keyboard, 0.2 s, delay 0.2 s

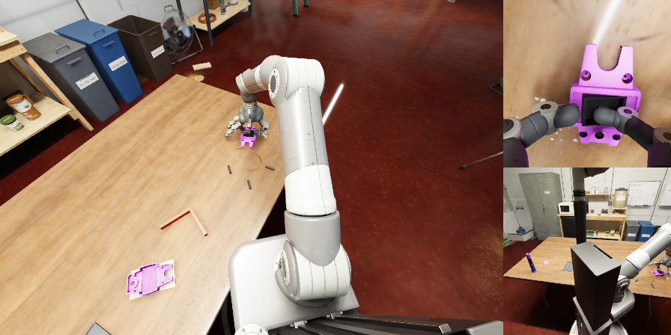R 4 751 724, 6 100 -1, -99 6 12, 15, tips 0 -20 158, 30 124 157, 0 18 160, -30 125 157. Base. Camera 777, 0 82 57, 100 0 0

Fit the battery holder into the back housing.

> x11 thumb 0 1 0 middle 0 -2 0
